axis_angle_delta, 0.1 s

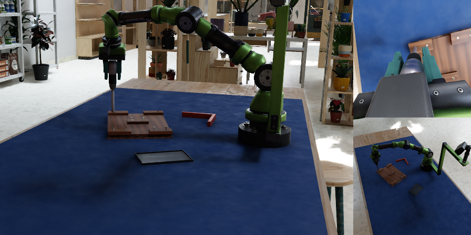R 579 -156 163, 8 -27 -96, -96 -28 -1, 37. Camera -34 1545 434, 20 -95 -23, -98 -21 2

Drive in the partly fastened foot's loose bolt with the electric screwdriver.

position: 0.0 0.0 -0.7; rotation: 0.22 0.31 -0.93 0.1; gripper: 0.0
